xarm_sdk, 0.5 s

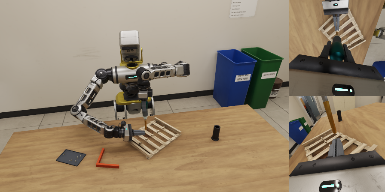R 446 6 90, 1 98 -18, 100 -1 0, 2. L 447 24 277, 1 1 -100, -96 29 -1, 37. Base. Camera 1445 -113 931, -86 12 -50, 15 99 -4
right.set_servo_cartesian([446.4, 6.5, 89.5, -179.9, -79.4, 89.5])
right.set_gripper_position(14)
left.set_servo_cartesian([446.6, 24.2, 276.6, -179.7, 0.6, -106.9])
left.set_gripper_position(284)
base.move(0.0, 0.0, 0.0)

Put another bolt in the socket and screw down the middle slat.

right.set_servo_cartesian([446.3, 6.4, 89.9, -180.0, -79.5, 89.5])
right.set_gripper_position(0)
left.set_servo_cartesian([445.5, 17.9, 269.3, -180.1, 0.5, -106.3])
left.set_gripper_position(210)
base.move(-0.1, 0.0, 0.0)
